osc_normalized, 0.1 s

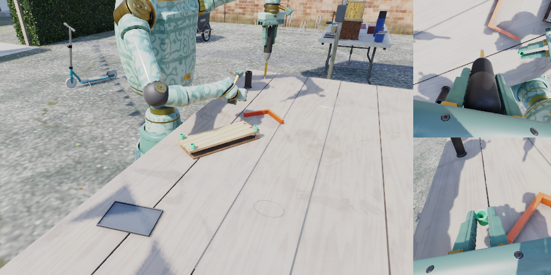R 389 51 87, -4 88 -48, 100 5 0, 17. L 468 176 317, -1 0 -100, -57 -82 0, 36. Base. Camera 808 -1164 577, -38 79 -48, 90 43 0

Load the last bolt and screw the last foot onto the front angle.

[0.038, -0.123, 0.015, 0.000, 0.001, -0.015, 0.73, -0.004, -0.134, 0.018, 0.000, 0.000, 0.000, 0.54, 0.000, 0.000, 0.000]
